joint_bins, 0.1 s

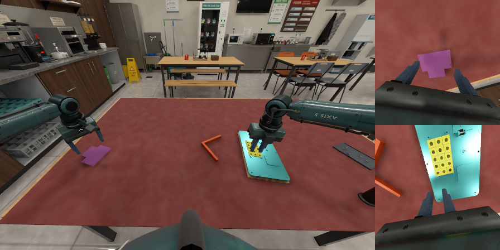R joints 101 53 -112 96 -84 76 49, 482 -287 104, 1 0 -100, -14 -99 0, 23. L joints 79 65 -82 82 81 -87 -110, 496 449 97, 2 7 -100, -80 60 3, 86. Torso joints 332. Base. Camera 116 2 513, 79 2 -61, 2 -100 0

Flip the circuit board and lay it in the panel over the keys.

138 130 122 141 130 130 137 54 129 123 128 111 126 128 135 199 126 128 128 128
